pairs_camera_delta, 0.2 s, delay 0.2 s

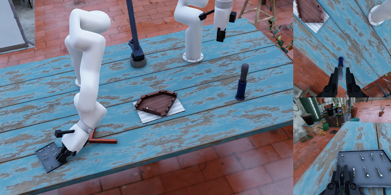R -372 259 1375, -61 79 -5, -59 -42 69, 8. L 345 -289 1447, 8 74 66, 43 -63 65, 17. Camera 1113, -7 -74 -67

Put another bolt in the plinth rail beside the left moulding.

R: position x=-4 y=-2 z=+3 rotation rx=-0.4 ry=-3.8 rz=-3.4 grip=+1 | L: position x=+0 y=+0 z=+0
